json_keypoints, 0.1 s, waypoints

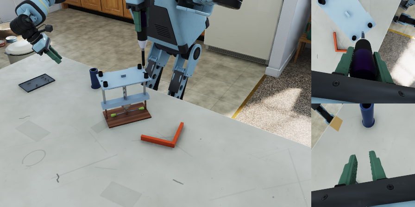R 546 -160 148, -44 35 -83, 62 79 1, 25. L 435 274 379, 0 -1 -100, -98 -19 0, 37. Base. Camera 1160 980 762, -61 -54 -58, -66 75 -1
{"right": {"points": [597.8, -202.7, 247.1, 531.7, -177.9, 147.5, 559.4, -142.6, 148.0]}, "left": {"points": [435.1, 275.0, 498.7, 406.9, 268.8, 378.8, 462.9, 279.7, 378.6]}, "base": [0.0, 0.0, 0.000]}

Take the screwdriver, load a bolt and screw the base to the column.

{"right": {"points": [605.6, -237.2, 235.9, 556.9, -244.8, 123.9, 572.3, -199.8, 124.3]}, "left": {"points": [436.2, 272.8, 500.6, 424.8, 271.7, 380.6, 445.2, 275.8, 380.5]}, "base": [0.0, -0.6, 0.000]}
